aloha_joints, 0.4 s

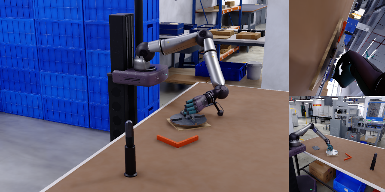R joints -14 76 -40 82 -27 70 58, 400 -265 42, -90 -25 -36, 25 -97 5, 0, tips 17 40 106, 19 52 108, 6 43 71, -10 40 63, -21 39 57. Torso joints 631. Base. Camera 1053 -1987 682, -43 86 -29, 89 45 -1
[-0.249, 1.320, -0.696, 1.440, -0.473, 1.220, 1.010, 0.00, 0.017, 0.040, 0.106, 0.019, 0.052, 0.108, 0.006, 0.043, 0.071, -0.010, 0.040, 0.063, -0.021, 0.039, 0.057, 0.631, 0.000, 0.000, 0.000]

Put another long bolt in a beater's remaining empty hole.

[-0.247, 1.325, -0.694, 1.433, -0.471, 1.222, 1.012, 0.00, 0.017, 0.041, 0.105, 0.019, 0.051, 0.107, 0.006, 0.043, 0.071, -0.010, 0.040, 0.063, -0.021, 0.039, 0.057, 0.631, 0.000, 0.000, 0.000]
